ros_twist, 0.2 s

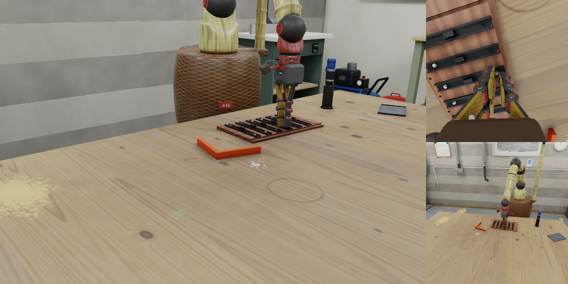R 566 113 37, 0 0 -100, 97 23 0, 7. Base. Camera 1772 -334 389, -93 17 -32, 17 98 2

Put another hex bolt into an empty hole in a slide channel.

twist: {linear: {x: 0.008, y: -0.003, z: -0.001}, angular: {x: 0.00, y: 0.00, z: 0.00}}
gripper: {position: 0.007}
cmd_vel: {linear: {x: 0.000, y: 0.000}, angular: {z: 0.00}}
